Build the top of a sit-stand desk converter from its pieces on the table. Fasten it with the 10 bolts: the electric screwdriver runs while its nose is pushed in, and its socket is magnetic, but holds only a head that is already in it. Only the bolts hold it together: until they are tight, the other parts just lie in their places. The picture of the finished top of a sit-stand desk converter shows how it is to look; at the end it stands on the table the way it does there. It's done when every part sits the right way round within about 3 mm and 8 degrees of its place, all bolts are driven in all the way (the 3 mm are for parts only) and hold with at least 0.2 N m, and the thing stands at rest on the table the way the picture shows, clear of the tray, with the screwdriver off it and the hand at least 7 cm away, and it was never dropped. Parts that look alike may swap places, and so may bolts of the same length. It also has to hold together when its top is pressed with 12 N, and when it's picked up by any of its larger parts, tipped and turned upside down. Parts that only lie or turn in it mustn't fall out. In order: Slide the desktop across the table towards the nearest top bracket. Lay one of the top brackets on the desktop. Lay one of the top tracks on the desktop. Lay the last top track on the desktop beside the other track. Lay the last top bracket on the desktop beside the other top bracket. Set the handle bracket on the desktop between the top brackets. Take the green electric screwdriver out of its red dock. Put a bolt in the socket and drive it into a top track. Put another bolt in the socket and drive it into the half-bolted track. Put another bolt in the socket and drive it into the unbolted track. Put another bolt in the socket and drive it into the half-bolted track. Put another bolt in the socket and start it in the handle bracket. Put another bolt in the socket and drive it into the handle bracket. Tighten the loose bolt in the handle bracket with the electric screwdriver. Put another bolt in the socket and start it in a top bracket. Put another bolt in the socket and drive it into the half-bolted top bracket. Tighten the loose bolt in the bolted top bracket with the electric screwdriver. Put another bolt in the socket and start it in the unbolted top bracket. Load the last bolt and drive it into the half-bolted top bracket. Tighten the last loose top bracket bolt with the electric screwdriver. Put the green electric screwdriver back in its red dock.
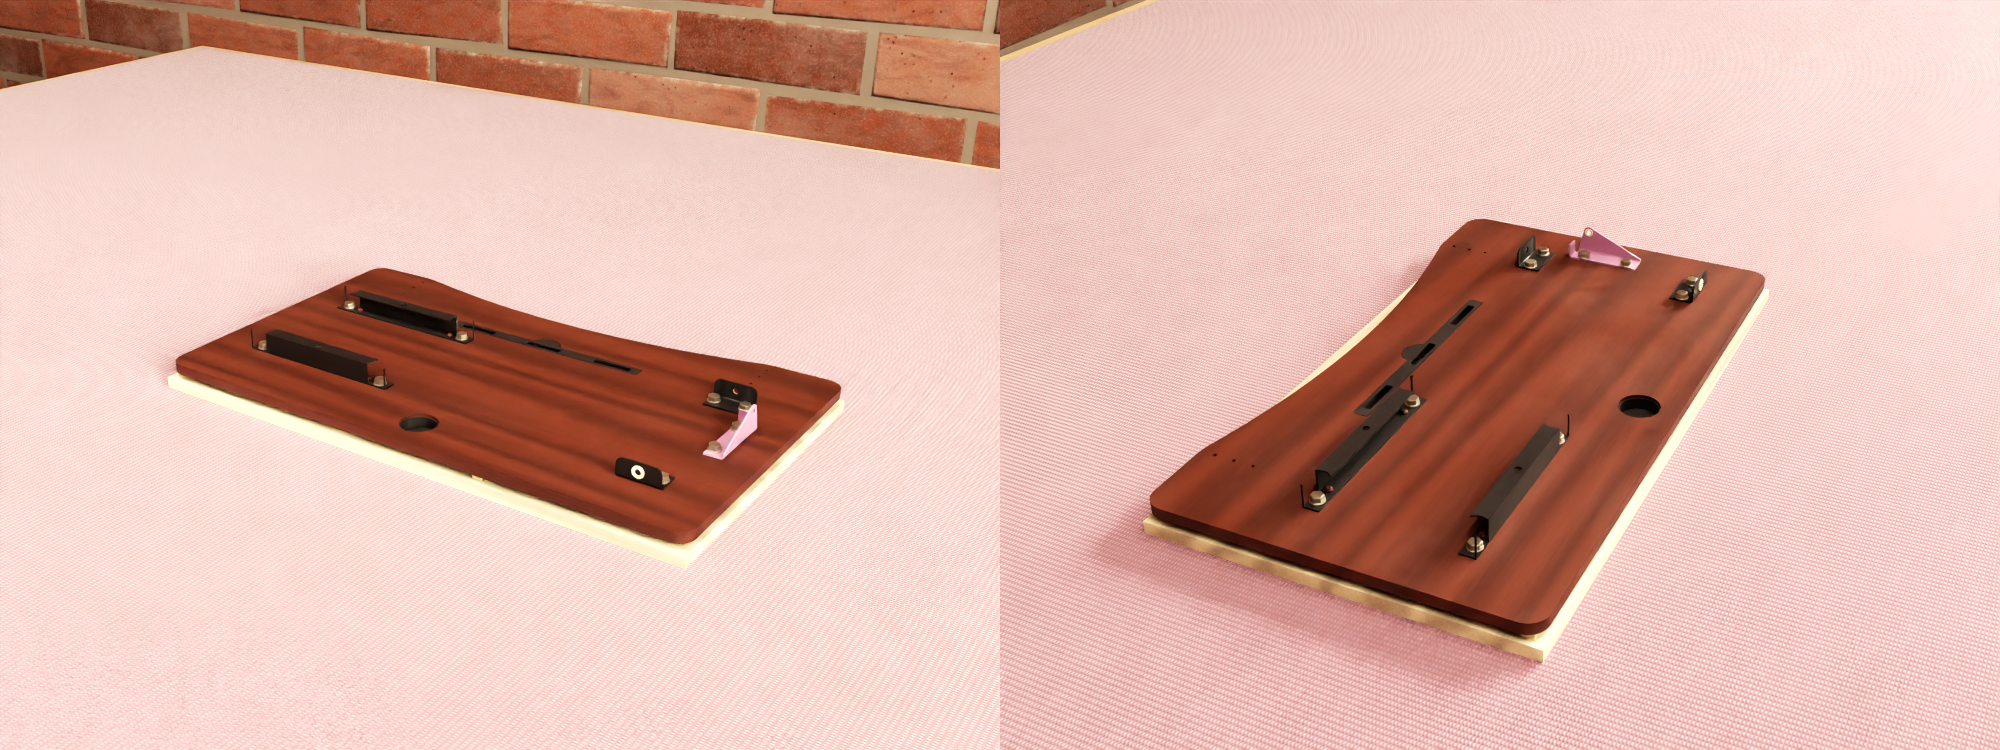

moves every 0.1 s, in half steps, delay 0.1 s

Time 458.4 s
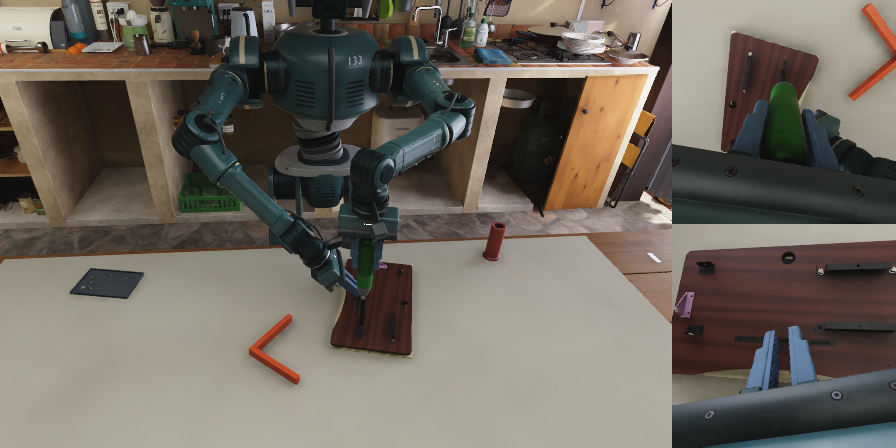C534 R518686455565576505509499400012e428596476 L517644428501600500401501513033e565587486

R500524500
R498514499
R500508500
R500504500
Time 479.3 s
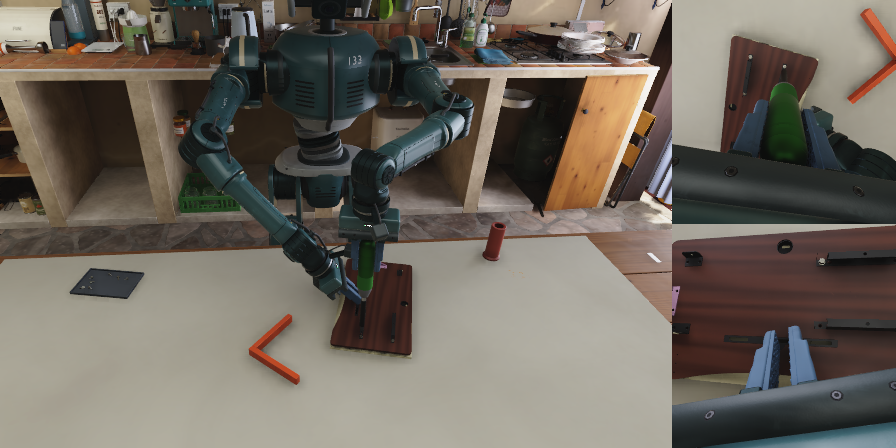C534 R518691455565576506509500400012e431601477 L517643427500600499401500512033e564586486

R495452496 L501488506
R481454499499500504500
R451466506499500512500 L500498500
R419482513500500517500
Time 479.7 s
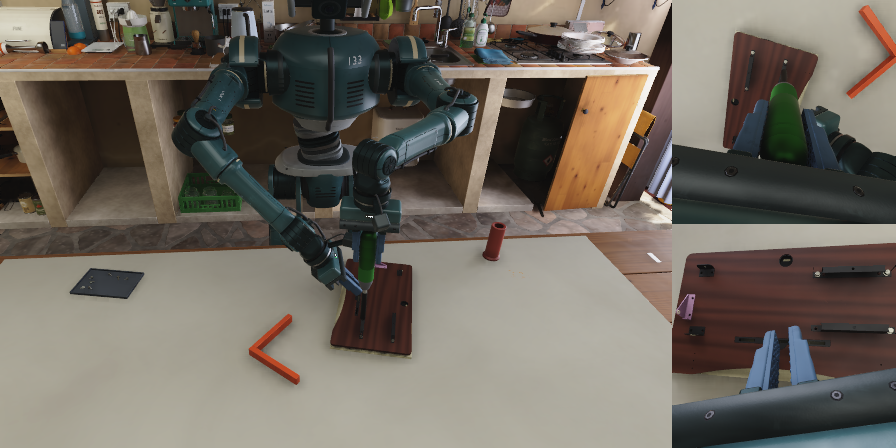C534 R516682454564577506509500400012e428592476 L518640428500600500401500512033e566585486

R401496514500500520500
R398504515499500522500
R398506515500500524500e467452511
R397506517500500524500e461464513
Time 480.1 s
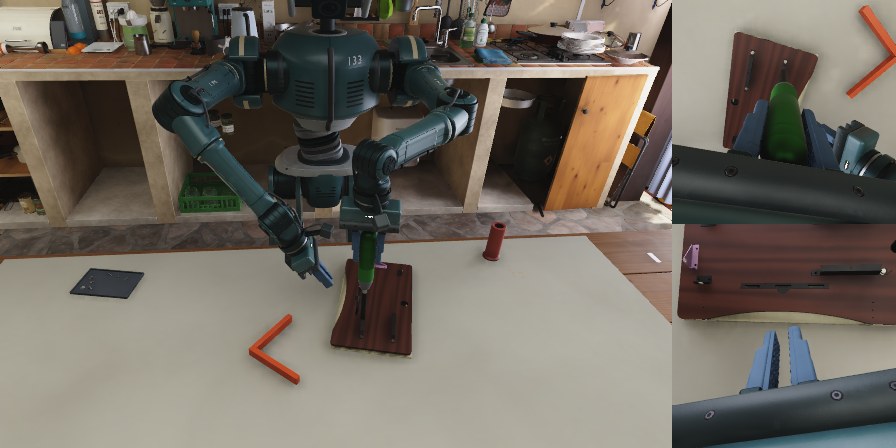C534 R494680458551586505508500400012e419577477 L518640428500600500401500512033e566585486

R395506515500500524500e453474518
R396504514498502523500e448480521
R393500514500502524500e440486528
R393498514500500524500e435494532
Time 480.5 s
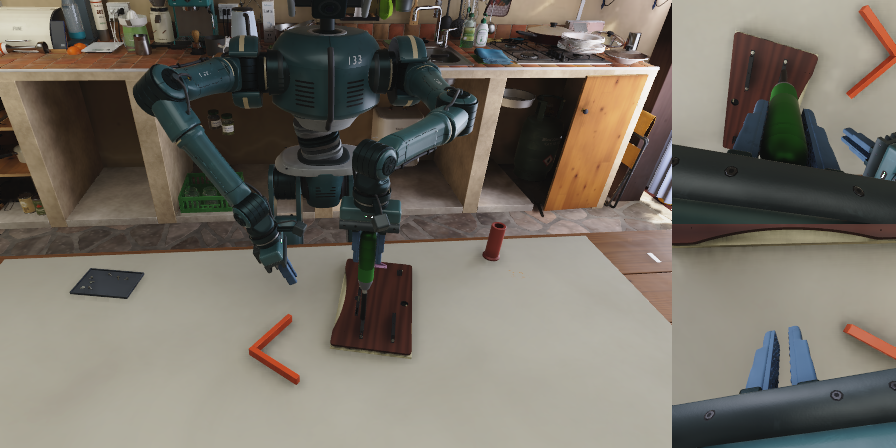C534 R475681461537593504507501400012e411573481 L518640428500600500401500512033e566585486

R395504518500500524500e433506535
R397508517498500523500e430514538
R395508515498500523500e430524546
R392504513497500525500e430526553
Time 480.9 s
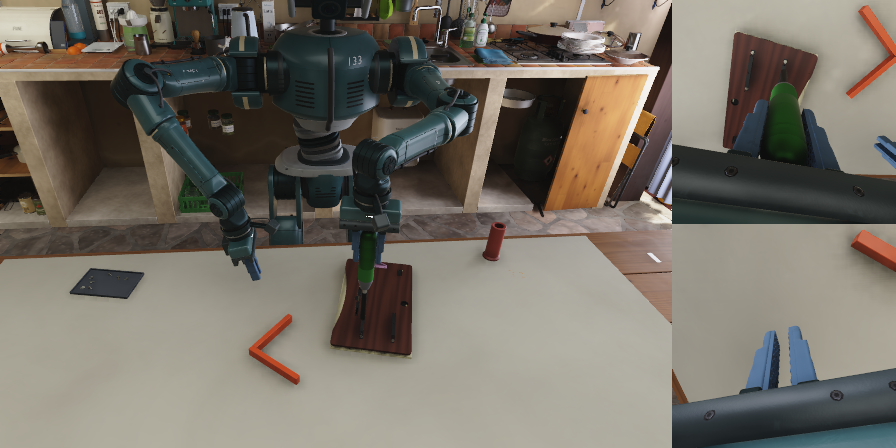C534 R453682464521598503507501400012e396574488 L518640428500600500401500512033e566585486

R393502514498500526500e431530558
R393500514500502524500e435530562
R392504516498502523500e444532563
R391506515498500523500e450534565
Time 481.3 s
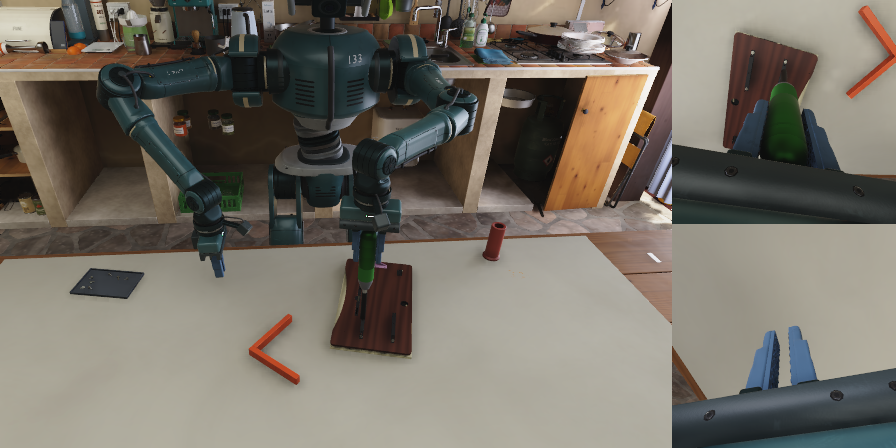C534 R430682467503600501506501400012e381580501 L518640428500600500401500512033e566584486

R392506513498500523500e456532564 Le500500500
R393502514498500523500e463528562
R393500514498502523500
R392498513497502525500
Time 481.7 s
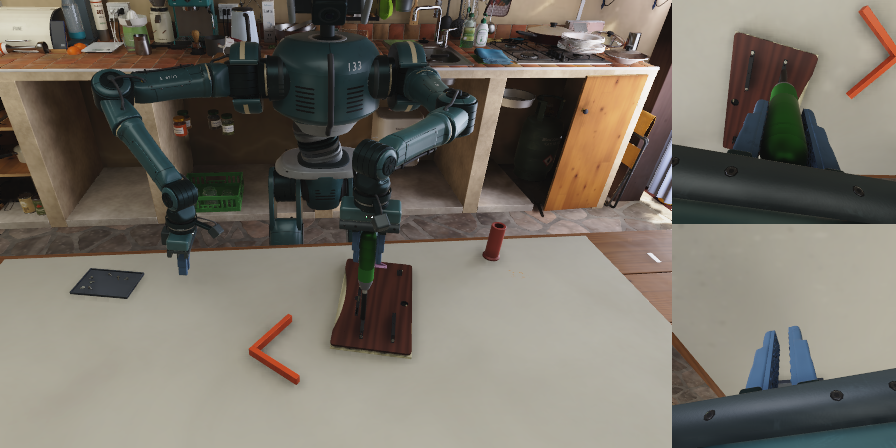C534 R404683471484599499505500400012e370587518 L518640428500600500401500512033e566586486

R392498513498500526500
R391498515500500524500e485500541
R393498514498502523500
R406504514496502522496
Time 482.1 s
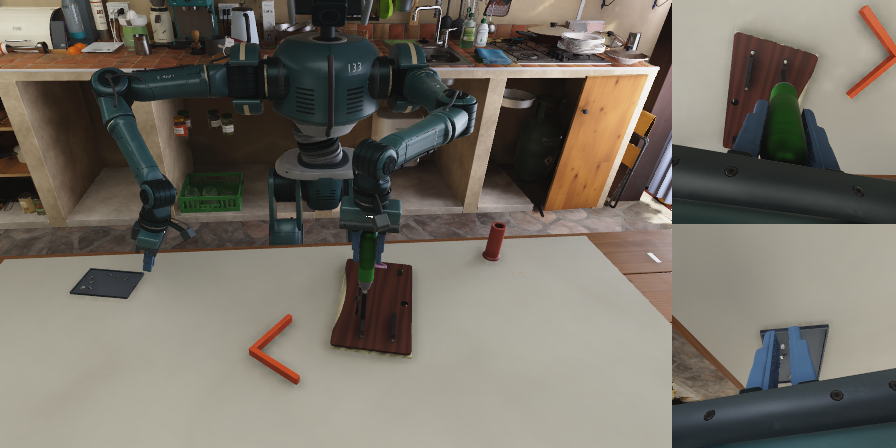C534 R380683473467594498505500400012e366587528 L518640428500600500401500512033e566585486

R427522512497500518500
R453534508499500512500
R476536502
R493526500
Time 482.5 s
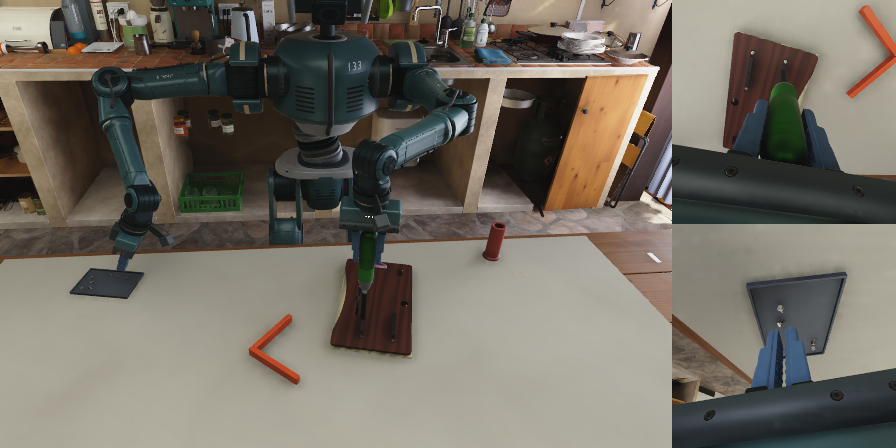C534 R367687476457590498504499400005e365589529 L518640428500600500401500512033e566585486

R499512502
hold
hold
hold
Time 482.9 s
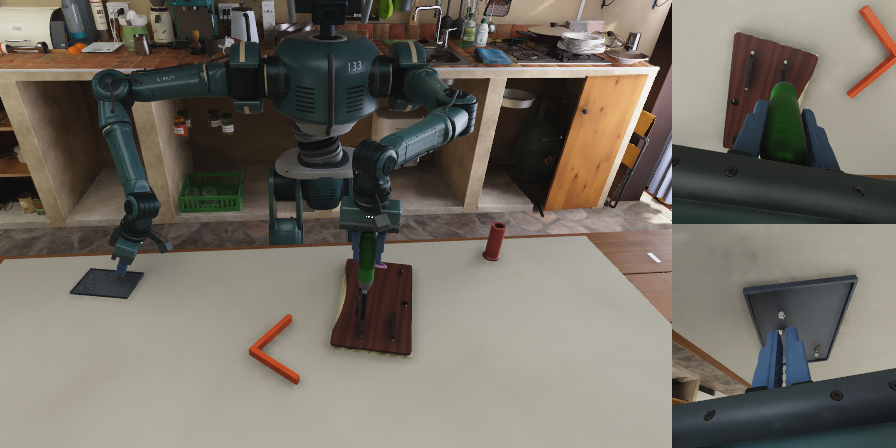C534 R366690476457590498504499400005e366589527 L518640428500600500401500512033e566585486

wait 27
R500502500500502500500
R500508497500508500500
R500512497500512500500
R498512499500514500500e504510488
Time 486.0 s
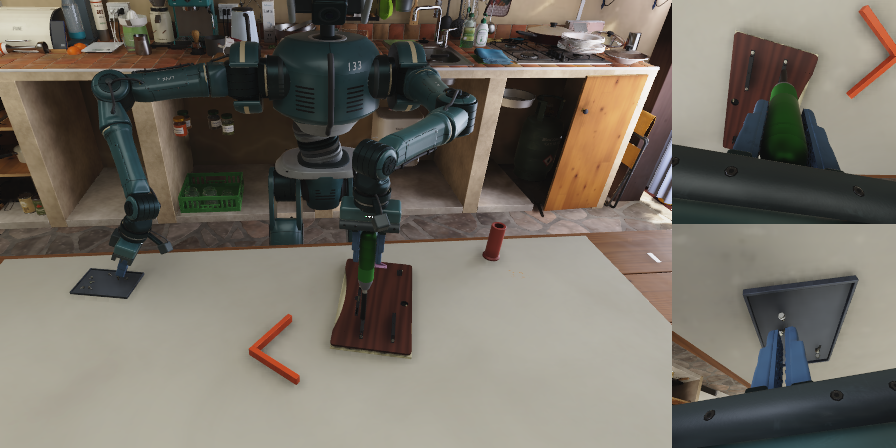C534 R366691476457590499502499400005e367589526 L518640428500600500401500512033e566585486

R498510499500514500500
R498508499500514500500
R500506497500510500500e505508494
R502508501
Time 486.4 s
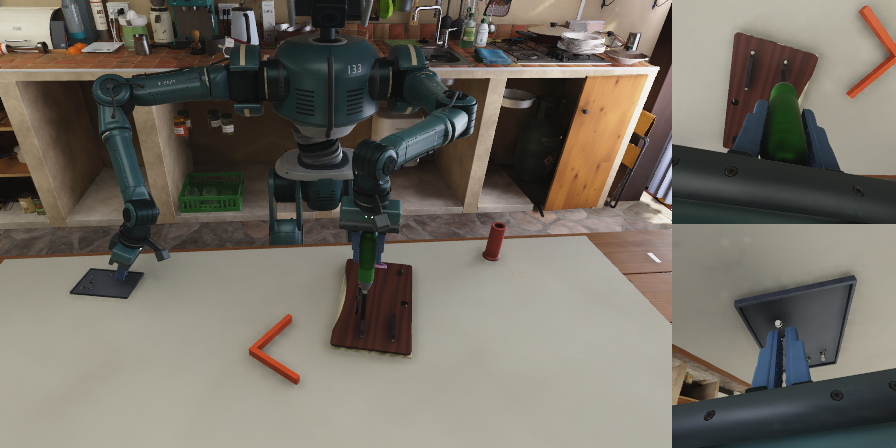C534 R366693475457590503491499400005e368591523 L518640428500600500401500512033e566586486

R500508503
R500506500
R500500500
hold
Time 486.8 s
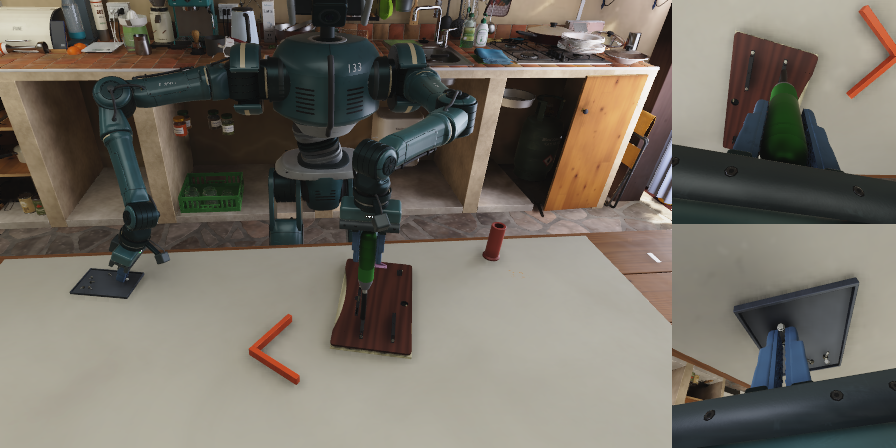C534 R366695475457590504489500401005e368592522 L518640428500600500401500512033e566586486

hold
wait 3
R500500500500500500495
hold
hold
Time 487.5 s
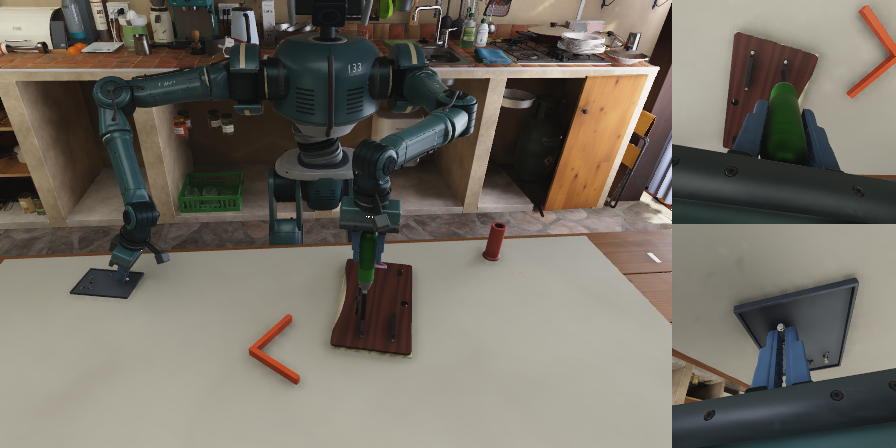C534 R366695475457590504489500401002e368592522 L518640428500600500401500512033e566586486

hold
hold
hold
hold
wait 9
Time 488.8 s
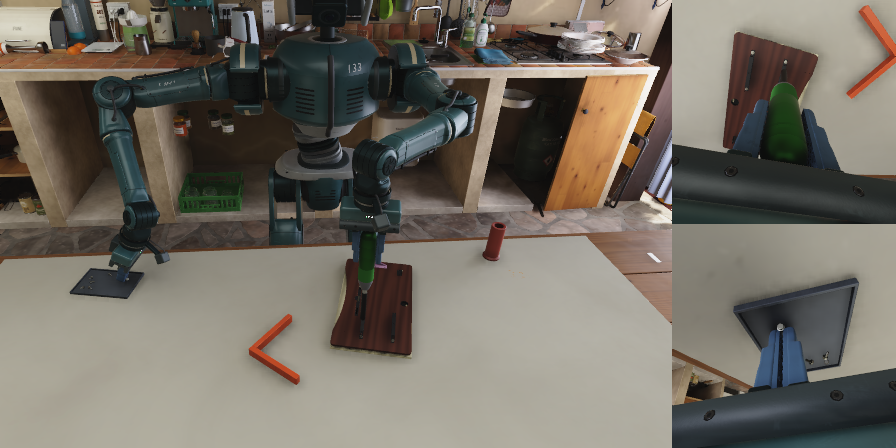C534 R366695475457590504489500401002e368592522 L518640428500600500401500512033e566586486

hold
R500498500 L498496503
R502482501 L485492514
R504466501e489498529 L467486528
R520458497500500493500 L444476543
R541462495503500482500 L429470554
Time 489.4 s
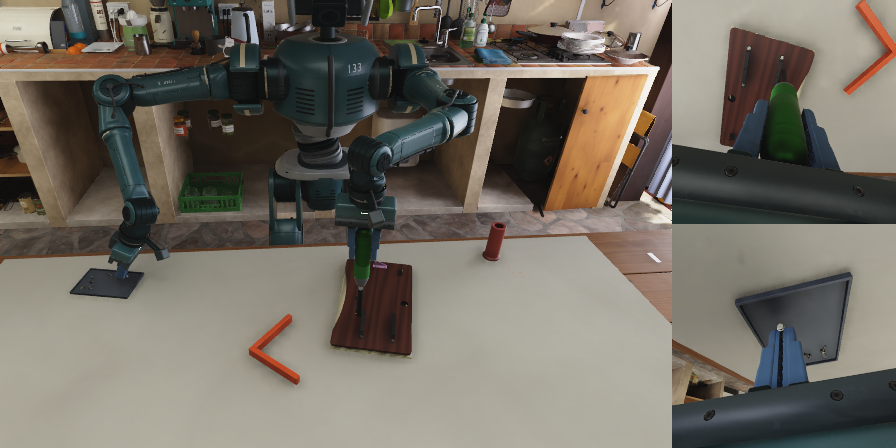C534 R367690475457590504490499401002e366592527 L513638432500600500401500512033e565584486

R569478490503498472500 L421464561
R587494489502496467500 L419464565
R595502488501496464500 L419468565
R598502484503496462500 L419470565
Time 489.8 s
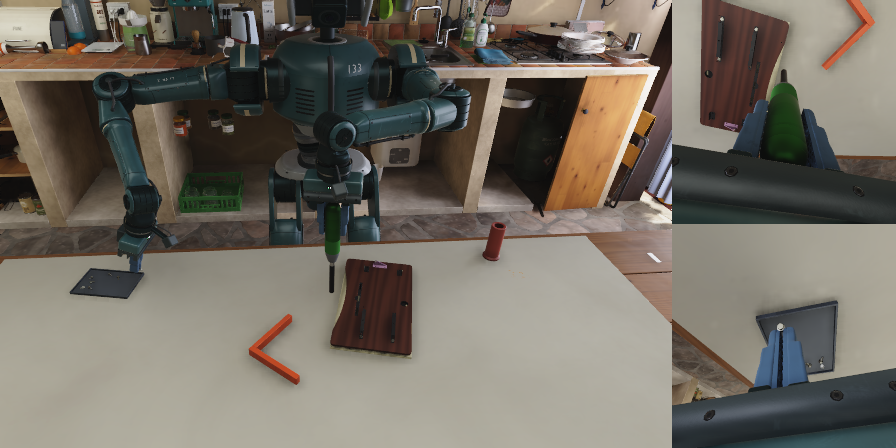C534 R379686473474596505491502400002e366591527 L498632444500600499401501512033e561581486

R596500483501496461500 L423468565
R595498485501496461500 L425470566
R595498488501496461500 L437486556
R595496488500494463500 L451506541
